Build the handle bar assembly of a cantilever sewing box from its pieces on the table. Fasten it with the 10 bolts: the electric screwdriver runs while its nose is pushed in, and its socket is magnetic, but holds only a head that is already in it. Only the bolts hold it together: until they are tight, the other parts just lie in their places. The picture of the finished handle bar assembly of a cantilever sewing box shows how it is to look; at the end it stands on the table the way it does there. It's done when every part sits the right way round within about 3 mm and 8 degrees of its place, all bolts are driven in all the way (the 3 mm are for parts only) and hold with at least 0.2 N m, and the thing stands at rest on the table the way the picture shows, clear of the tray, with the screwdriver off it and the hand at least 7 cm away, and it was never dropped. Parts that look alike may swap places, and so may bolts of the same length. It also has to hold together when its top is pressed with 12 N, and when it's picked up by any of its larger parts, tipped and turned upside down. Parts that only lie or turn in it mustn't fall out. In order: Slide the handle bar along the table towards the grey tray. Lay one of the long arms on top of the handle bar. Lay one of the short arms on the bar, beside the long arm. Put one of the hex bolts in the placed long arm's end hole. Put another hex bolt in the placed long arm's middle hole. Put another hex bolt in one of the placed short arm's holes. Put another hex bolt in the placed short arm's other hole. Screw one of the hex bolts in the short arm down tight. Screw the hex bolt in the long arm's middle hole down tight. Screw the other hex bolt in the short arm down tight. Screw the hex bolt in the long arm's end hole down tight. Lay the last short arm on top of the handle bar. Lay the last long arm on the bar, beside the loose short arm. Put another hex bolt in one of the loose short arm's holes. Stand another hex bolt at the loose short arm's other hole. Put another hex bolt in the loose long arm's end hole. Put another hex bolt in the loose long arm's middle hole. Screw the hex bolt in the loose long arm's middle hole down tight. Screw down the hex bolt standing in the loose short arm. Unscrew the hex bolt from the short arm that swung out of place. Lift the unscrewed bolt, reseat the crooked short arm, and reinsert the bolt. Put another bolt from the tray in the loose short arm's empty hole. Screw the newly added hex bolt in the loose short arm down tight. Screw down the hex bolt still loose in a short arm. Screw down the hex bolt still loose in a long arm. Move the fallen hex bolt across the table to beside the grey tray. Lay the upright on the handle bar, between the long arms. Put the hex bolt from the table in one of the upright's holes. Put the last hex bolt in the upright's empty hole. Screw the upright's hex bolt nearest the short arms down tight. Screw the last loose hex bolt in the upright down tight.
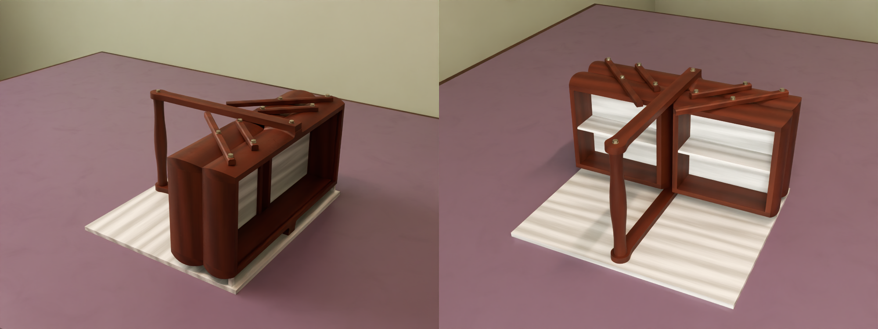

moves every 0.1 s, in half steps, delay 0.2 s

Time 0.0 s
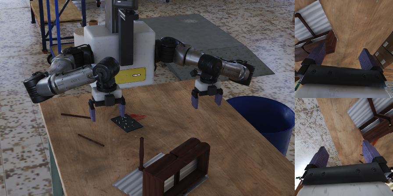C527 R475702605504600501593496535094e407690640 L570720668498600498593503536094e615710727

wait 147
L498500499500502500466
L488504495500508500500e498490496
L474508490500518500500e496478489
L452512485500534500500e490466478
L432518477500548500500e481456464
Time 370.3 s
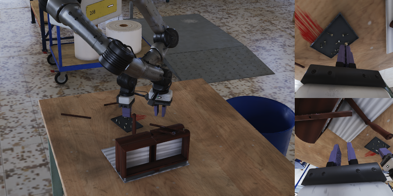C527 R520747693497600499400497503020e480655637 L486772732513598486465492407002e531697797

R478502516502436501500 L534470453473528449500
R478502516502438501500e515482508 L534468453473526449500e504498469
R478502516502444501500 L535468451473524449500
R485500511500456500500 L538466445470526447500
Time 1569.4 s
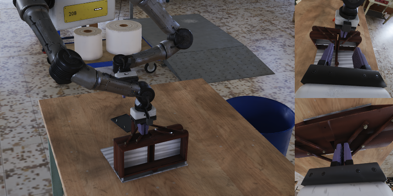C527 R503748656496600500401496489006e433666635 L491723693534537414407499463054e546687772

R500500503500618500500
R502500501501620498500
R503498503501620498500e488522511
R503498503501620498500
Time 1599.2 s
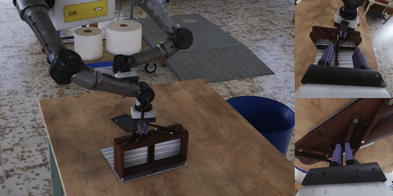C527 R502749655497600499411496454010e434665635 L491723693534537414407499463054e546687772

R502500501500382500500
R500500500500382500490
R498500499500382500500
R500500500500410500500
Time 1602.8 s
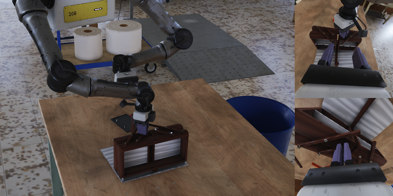C527 R506749656502600502565497576006e426681644 L491723693534537414407499463054e546687772

R503502500501620498500e489528525
R503500500501620498500
R500500500500620500500
R502500501500620500500e494526534
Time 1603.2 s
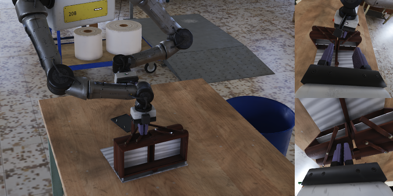C527 R506749654504600500600496497006e424687649 L491723693534537414407499463054e546687772

R502500501500618500500
R502500501500566500514
R502500501500472500504
R503500500501404498500
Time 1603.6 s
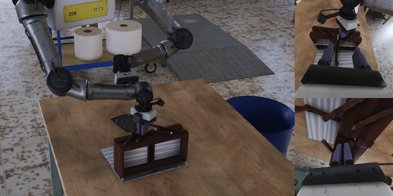C527 R505749653502600497572496430006e423692656 L491723693534537414407499463054e546687772

R501500498501382498500e503470460
R500500500500380500500
R497500497500380500500
R498500499500380500500
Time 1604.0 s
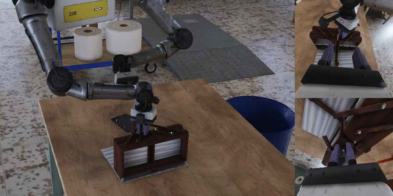C527 R506749654504600499599496490010e424687649 L491723693534537414407499463054e546687772

R500500500500380500500e511468470
R500500500500380500500
R500500497500382500500
R500500500502382501500
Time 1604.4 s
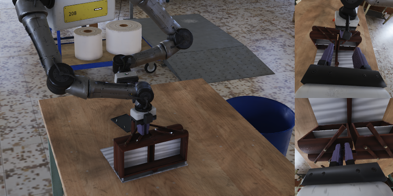C527 R506749656504600502569496572010e426680643 L491723693534537414407499463054e546687772

R500500500500382500500e514470481
R500500500500382500500
R498500499500382500500
R500500500500380500500
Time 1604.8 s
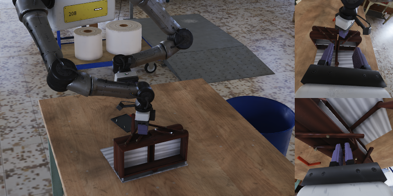C527 R505749657501600504488496599010e429674639 L491723693534537414407499463054e546687772

R500498500500380500500
R502498501500382500500e516472488
R502500501500382500500
R500500500500382500500
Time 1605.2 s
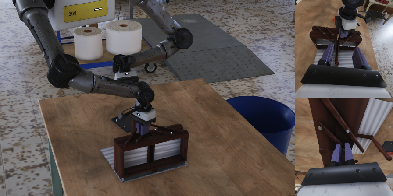C527 R503749657497600503415496552010e431669636 L491723693534537414407499463054e546687772

R500500500500380500500
R500500500500380500500e515474495
R500500500500382500500
R500500500500382500500
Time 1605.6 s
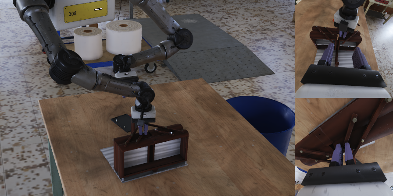C527 R502749655496600499410496456010e434664635 L491723693534537414407499463054e546687772

R499500502500380500500
R500500500500382500490
R500500500500382500500e514478496
R500500500500408500500
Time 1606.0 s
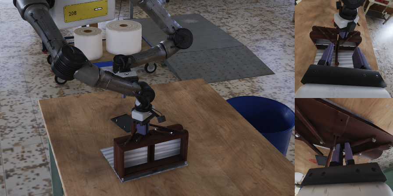C527 R503749654499600496478496403010e437660634 L491723693534537414407499463054e546687772

R502500501500454500500
hold
hold
hold
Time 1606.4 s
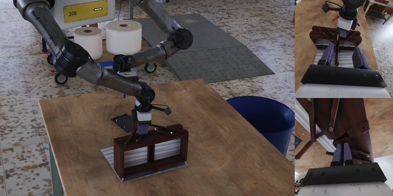C527 R504749653500600496520496402006e438658634 L491723693534537414407499463054e546687772

hold
hold
hold
hold
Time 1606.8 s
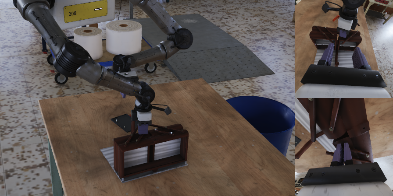C527 R504749653500600496520496402006e438658634 L491723693534537414407499463054e546687772

hold
hold
R502500501500514500500
R502500501500558500500
R502500501501598498500
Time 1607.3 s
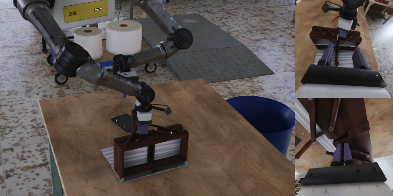C527 R504749653500600496516496401006e438658634 L491723693534537414407499463054e546687772

R502500501501614498500e489516501
R502500501500616500500
R502500501500618500500
R502500501501618498500
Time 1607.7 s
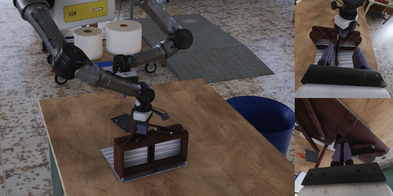C527 R503749654498600497450496413006e436662634 L491723693534537414407499463054e546687772

R502500501501616498500e490518505
R502500501500616500500
R502500501500618500500
R502500501500618500500
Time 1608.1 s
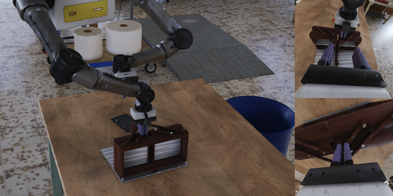C527 R503749656496600500400496494006e433666635 L491723693534537414407499463054e546687772

R502500501501616498500e488522508
R502500501501616498500
R502500501501616498500
R502500501500616500500
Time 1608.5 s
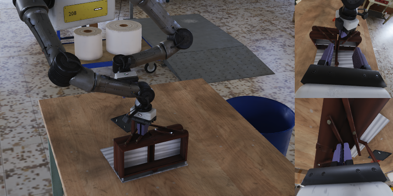C527 R504749657498600503424497565006e430671637 L491723693534537414407499463054e546687772

R502500501500616500500e489524512
R502500501501618498500
R500500500501616498500
R501500498501616498500
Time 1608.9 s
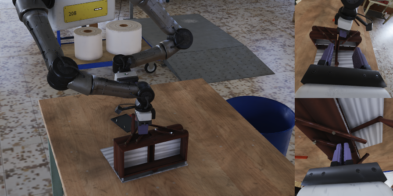C527 R505749657501600504512496599006e428677640 L491723693534537414407499463054e546687772

R503500500500616500500e491524519
R501500498500616500500
R501500498500616500500
R500500500498616499500
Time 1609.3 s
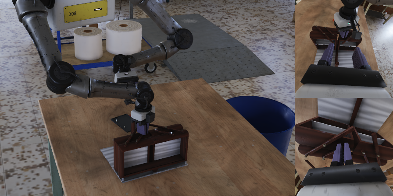C527 R506749655504600502584496555006e426683645 L491723693534537414407499463054e546687772

R500502500498616499500e492524527
R502502501500618500500
R502502501500616500500
R502502501500616500500e496528534
